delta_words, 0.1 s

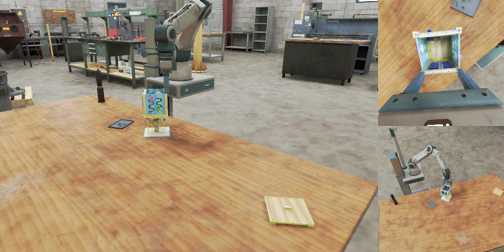R -98 265 1176, 0 100 0, -9 0 100, 85. Base. Camera 1231, 0 35 94, 100 0 0

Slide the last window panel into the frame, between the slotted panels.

R down 1 open 11 B500500500
